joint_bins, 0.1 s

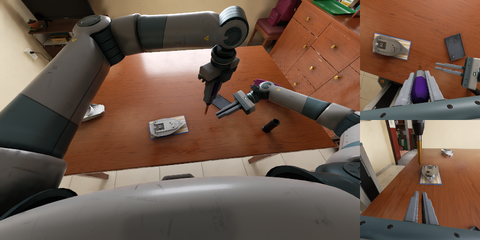R joints 41 60 -65 89 -44 70 -92, 479 -259 91, -21 88 -43, 97 16 -17, 10. L joints 90 -5 -84 97 -90 96 -49, 461 -168 271, 0 0 -100, 48 -88 0, 29. Torso joints 741. Base. Camera 122 -12 689, 50 -4 -86, -9 -100 0

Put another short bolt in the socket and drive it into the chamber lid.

142 126 119 133 105 135 160 19 126 138 128 138 128 127 120 38 128 128 128 128
